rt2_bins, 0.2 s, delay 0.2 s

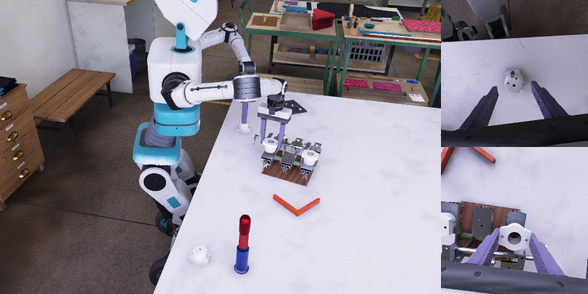R 436 -173 136, 0 0 -100, -88 47 1, 63. L 361 157 75, 0 0 -100, 16 99 0, 74. Base. Camera 127 -1575 1041, 6 83 -55, 100 -5 2

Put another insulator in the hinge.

0 128 128 126 127 126 130 149 127 128 120 128 128 128 108 128 128 128
